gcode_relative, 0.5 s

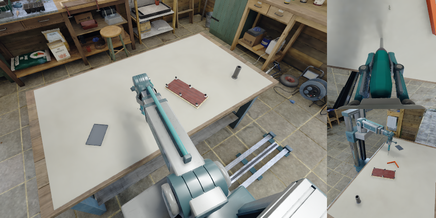R 555 -88 143, -3 0 -100, 25 -97 0, 28. Base. Camera 18 130 902, 51 -33 -79, -54 -84 0

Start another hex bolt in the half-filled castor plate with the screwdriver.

G91 G1 X-0.1 Y0.0 Z-6.9 A0.0 B0.0 C0.0 S0.0
